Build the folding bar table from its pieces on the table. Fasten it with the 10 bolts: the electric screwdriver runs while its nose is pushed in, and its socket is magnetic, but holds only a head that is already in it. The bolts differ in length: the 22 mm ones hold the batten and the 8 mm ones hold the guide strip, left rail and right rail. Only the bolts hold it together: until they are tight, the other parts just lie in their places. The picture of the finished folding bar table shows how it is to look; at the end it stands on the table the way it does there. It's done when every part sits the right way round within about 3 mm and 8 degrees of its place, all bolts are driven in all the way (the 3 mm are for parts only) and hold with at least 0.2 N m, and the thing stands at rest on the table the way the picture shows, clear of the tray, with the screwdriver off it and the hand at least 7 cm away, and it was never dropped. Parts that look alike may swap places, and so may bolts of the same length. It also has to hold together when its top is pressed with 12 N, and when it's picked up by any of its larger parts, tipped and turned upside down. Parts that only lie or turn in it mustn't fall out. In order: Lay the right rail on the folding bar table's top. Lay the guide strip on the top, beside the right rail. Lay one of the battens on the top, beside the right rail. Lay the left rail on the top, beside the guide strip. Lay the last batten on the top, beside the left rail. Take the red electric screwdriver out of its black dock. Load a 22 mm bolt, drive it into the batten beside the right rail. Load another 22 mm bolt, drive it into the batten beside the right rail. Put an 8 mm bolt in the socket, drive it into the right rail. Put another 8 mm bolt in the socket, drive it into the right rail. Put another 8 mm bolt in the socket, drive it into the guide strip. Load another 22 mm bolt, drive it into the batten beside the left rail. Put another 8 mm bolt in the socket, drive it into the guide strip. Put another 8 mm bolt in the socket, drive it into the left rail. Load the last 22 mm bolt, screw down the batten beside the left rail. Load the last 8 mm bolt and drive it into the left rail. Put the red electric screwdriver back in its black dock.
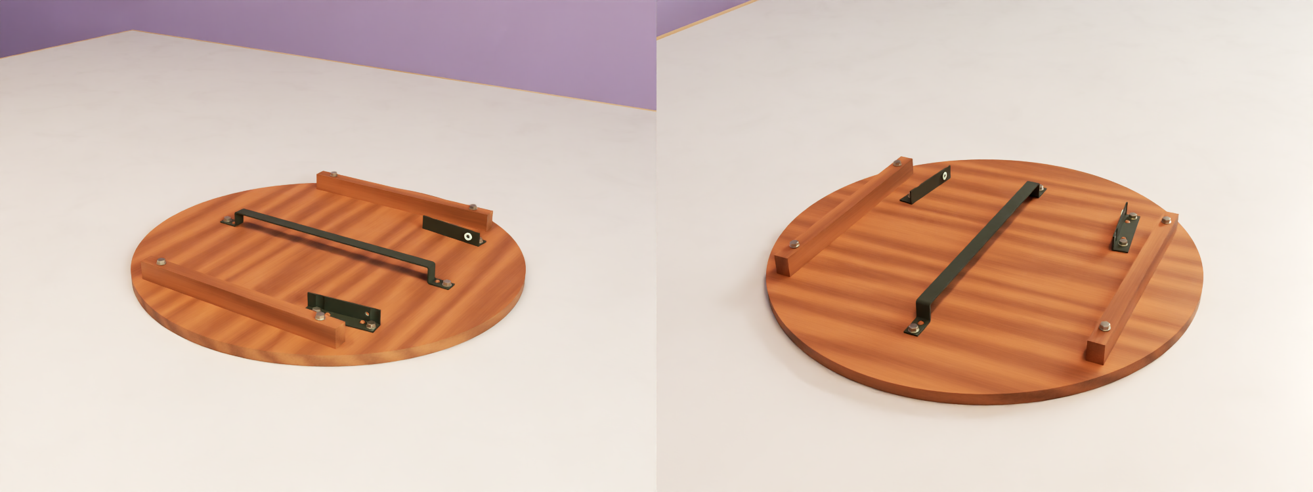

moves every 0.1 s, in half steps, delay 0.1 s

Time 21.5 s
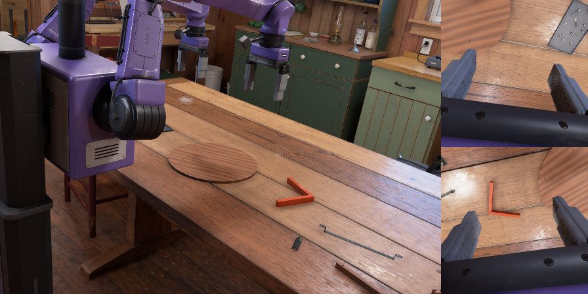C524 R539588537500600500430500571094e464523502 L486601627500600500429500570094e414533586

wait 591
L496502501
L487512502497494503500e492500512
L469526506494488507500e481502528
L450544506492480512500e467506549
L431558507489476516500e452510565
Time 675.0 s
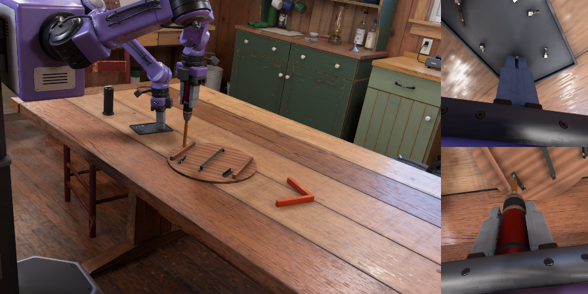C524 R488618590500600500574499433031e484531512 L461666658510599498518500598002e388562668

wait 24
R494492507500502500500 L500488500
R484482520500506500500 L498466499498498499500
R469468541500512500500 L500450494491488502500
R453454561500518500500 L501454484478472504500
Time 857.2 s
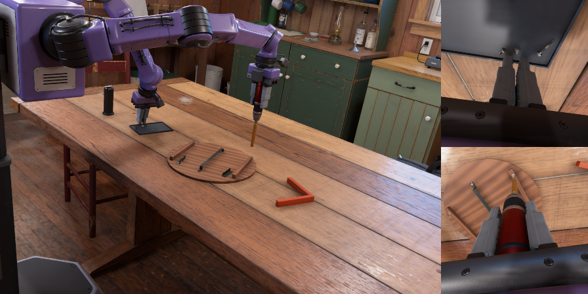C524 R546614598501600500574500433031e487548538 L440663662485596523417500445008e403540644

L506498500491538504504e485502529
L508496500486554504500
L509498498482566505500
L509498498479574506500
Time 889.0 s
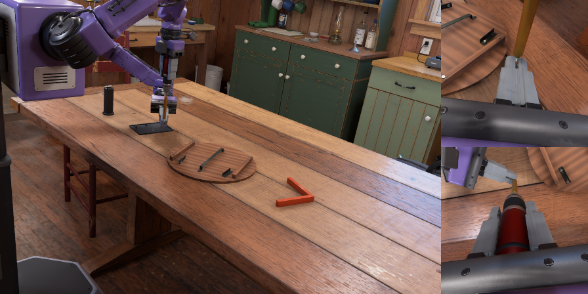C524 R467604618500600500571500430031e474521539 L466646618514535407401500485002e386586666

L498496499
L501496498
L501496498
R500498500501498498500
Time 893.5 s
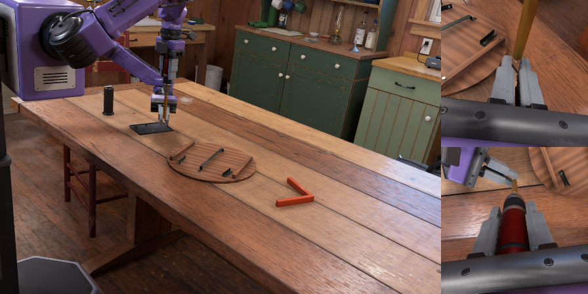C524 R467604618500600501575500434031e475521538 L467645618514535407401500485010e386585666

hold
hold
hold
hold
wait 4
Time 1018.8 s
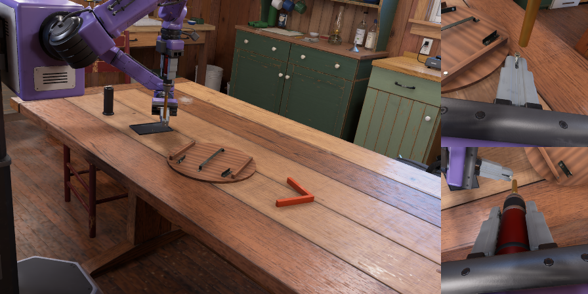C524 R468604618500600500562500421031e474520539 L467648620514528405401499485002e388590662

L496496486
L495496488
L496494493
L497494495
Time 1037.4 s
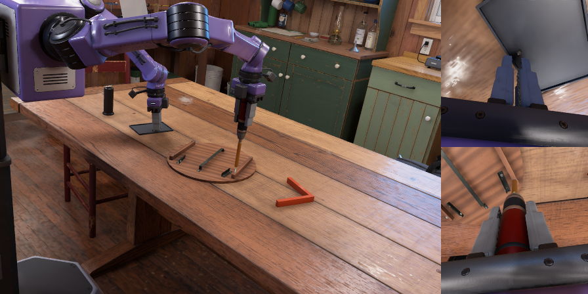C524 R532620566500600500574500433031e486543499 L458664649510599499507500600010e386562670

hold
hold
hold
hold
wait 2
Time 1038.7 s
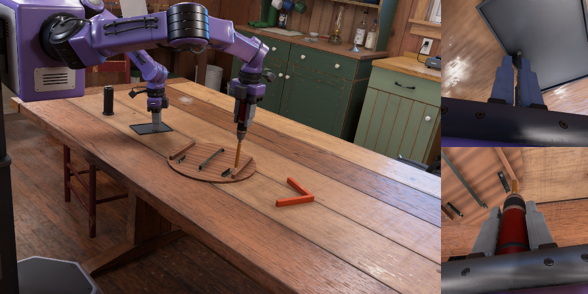C524 R532620566500600500574500433031e486543499 L458664649510599499507500600010e386562670

R498510501
R498512499
R498512499
R500510500
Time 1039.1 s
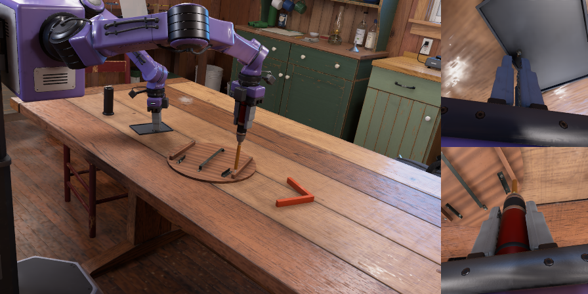C524 R532622566500600500574500433031e487544499 L458664649510599499507500600010e386562670

R500508500
R500506500
hold
R500508500
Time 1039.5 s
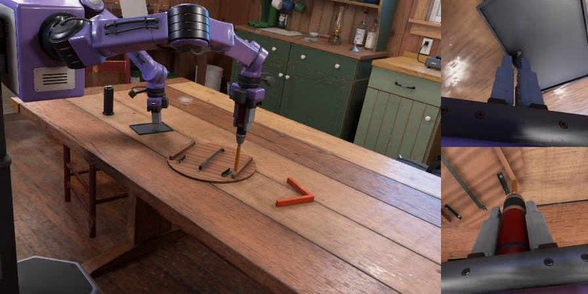C524 R532623566500600500574500433031e487544499 L458664649510599499507500600010e386562670

hold
hold
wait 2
R500508500
hold
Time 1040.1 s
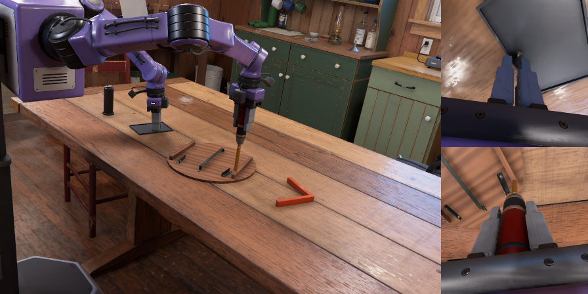C524 R532624566500600500574500433031e487544499 L458664648510599499507500600010e386562670

hold
hold
hold
hold
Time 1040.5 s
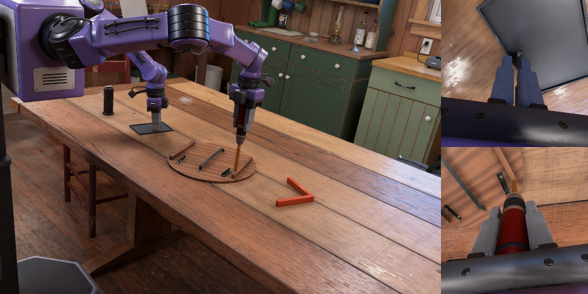C524 R532624566500600500574500433031e487544500 L458664649510599499507500600010e386562670

R501508498
hold
hold
R500508500
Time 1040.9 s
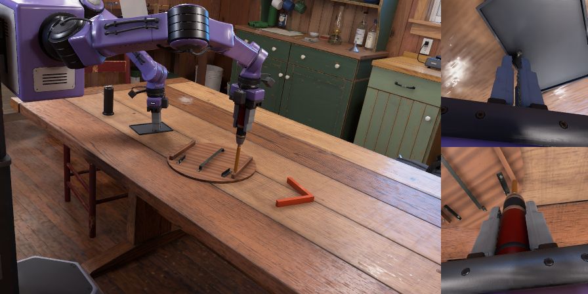C524 R532624566500600500574500433031e487544499 L458664649510599499507500600010e386562670

hold
hold
hold
hold
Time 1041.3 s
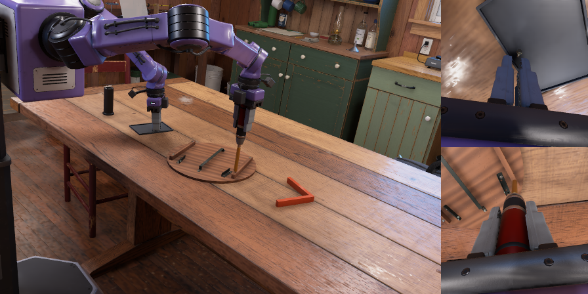C524 R532624566500600500574500433031e487544500 L458664649510599499507500600010e386562670

hold
R500508500
hold
hold
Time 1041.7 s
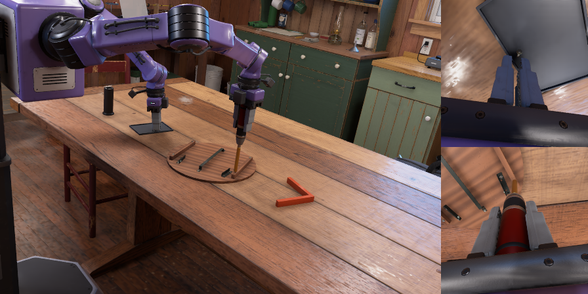C524 R532624566500600500574500433031e487544500 L458664649510599499507500600010e386562670

hold
R501508498
hold
hold
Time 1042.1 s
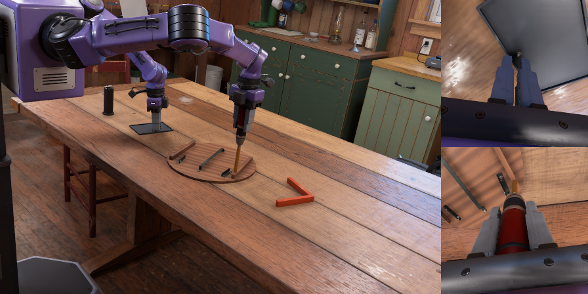C524 R532624566500600500574500433031e487544500 L458664649510599499507500600010e386562670

R500508500
hold
R500508500
hold
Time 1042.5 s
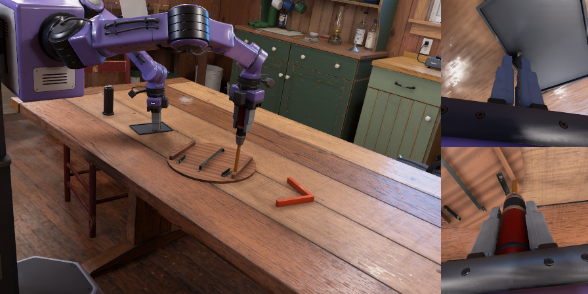C524 R532624566500600500574500433031e487544500 L458664649510599499507500600010e386562670

hold
R500508500
hold
hold
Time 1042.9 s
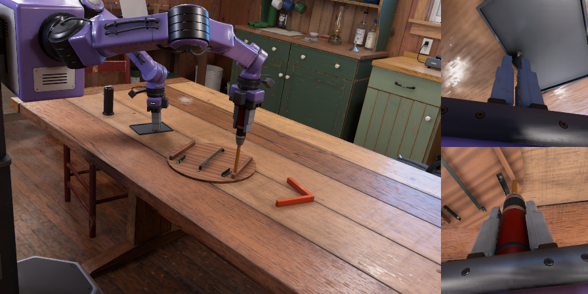C524 R532625566500600500574500433031e487544500 L458664648510599499507500600010e386562670

R501508498
hold
R501508498
hold
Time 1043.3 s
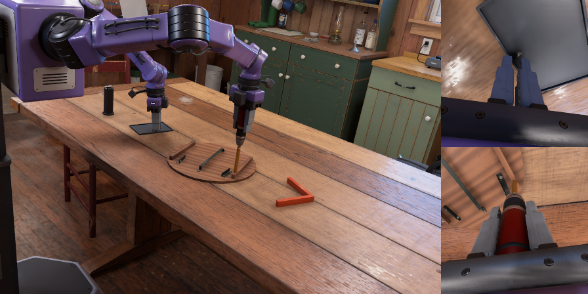C524 R532625566500600500574500433031e487544500 L458664649510599499507500600010e386562670

R500510500
hold
hold
hold
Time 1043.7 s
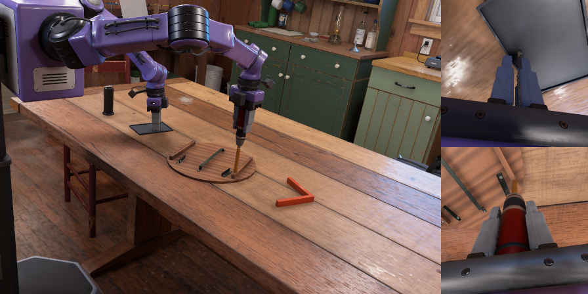C524 R532625566500600500574500433031e487544500 L458664649510599499507500600010e386562670

hold
R501508498
hold
R500508500
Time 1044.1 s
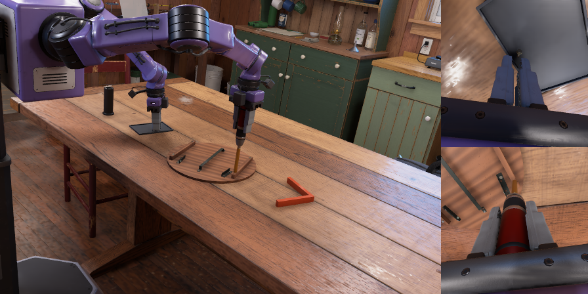C524 R532625566500600500574500433031e487544500 L458664649510599499507500600010e386562670

R500508500
hold
hold
hold
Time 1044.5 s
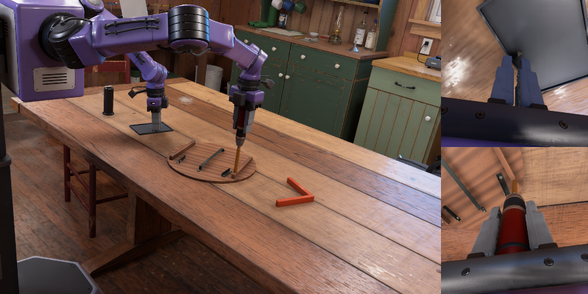C524 R532625566500600500574500433031e487544500 L458664649510599499507500600010e386562670

hold
hold
hold
hold
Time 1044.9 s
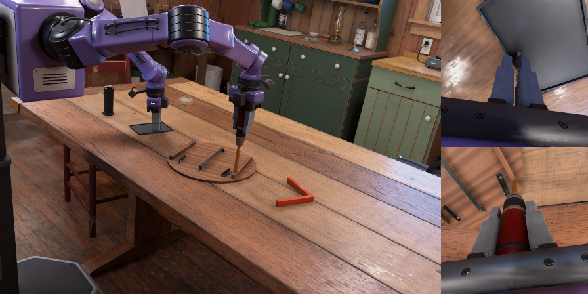C524 R532625566500600500574500433031e487544500 L458664649510599499507500600010e386562670

hold
hold
hold
hold
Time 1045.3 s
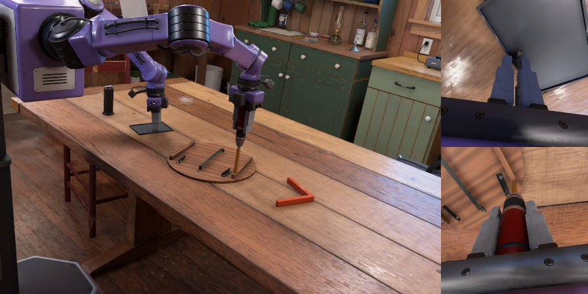C524 R532625566500600500574500433031e487544500 L458664648510599499507500600010e386562670

R500508500
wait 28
R500504500
R499498502500500500500
R496498513491500495500e505496520
R490500526479500492500
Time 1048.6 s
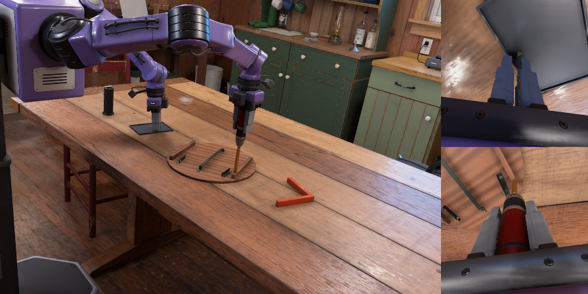C524 R532625566500600499574499433031e487544501 L458664648510599499507500600010e386562670

R484506541468500487500
R482510549463500483500
R479514550461500482500
R480516546463500483500
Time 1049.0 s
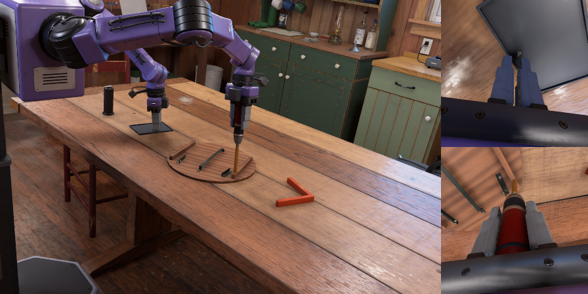C524 R529626573508598481573481435031e488540517 L458664649510599499507500600010e386562670

R486512535472498488500 L500500500
R489508524481498492500
R494498515491500495500
R495488511
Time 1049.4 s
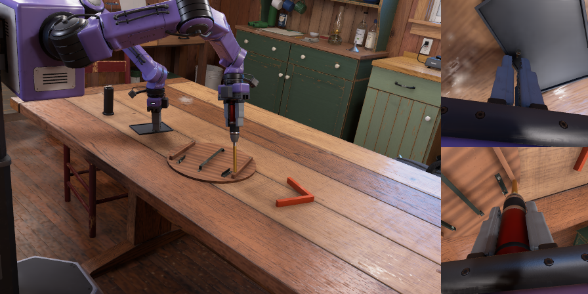C524 R527627579514592465572466439031e487539530 L458664649510599499507500600010e386562670

R498476508504500501500
R499470502508500502500
R503468488513500506500
R507470475519500508500
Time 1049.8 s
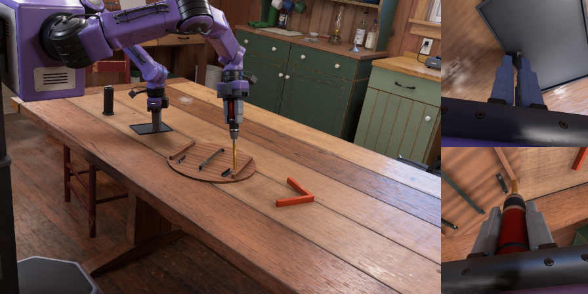C524 R526624580514593467572467439031e486537528 L458664649510599499507500600010e386562670

R516470459526500512500
R519468449533500514500
R522464446535500514500e499518381
R518464451535500514500
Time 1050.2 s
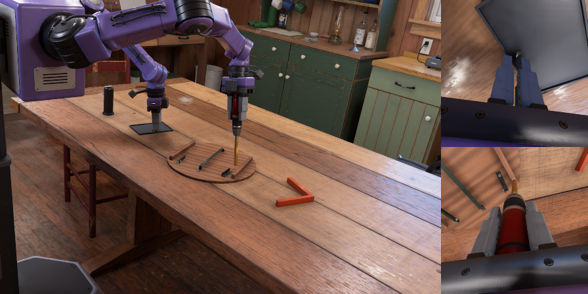C524 R529619573508598482574482435031e487538510 L458664649510599499507500600010e386562670

R516470461528500510500
R511478470521500508500
R507486483513500506500
R502492492
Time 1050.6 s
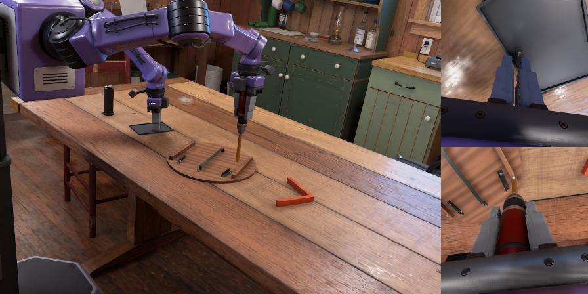C524 R532614566501600498574498433031e486541498 L458664649510599499507500600010e386562670

hold
hold
hold
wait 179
L496500501499506502500
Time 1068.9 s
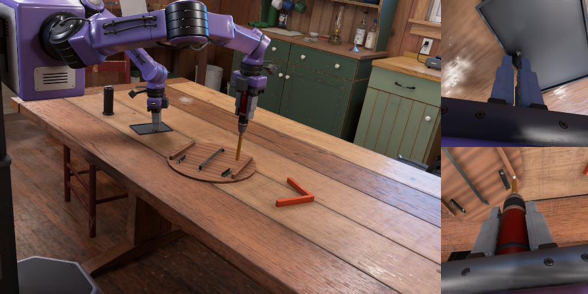C524 R532614566500600500574500433031e486541498 L458664649510599499507500600010e386562670

L488500505501518504500
L479500508504530509500e491508508
L472502509503538511500
L471504508503542511500
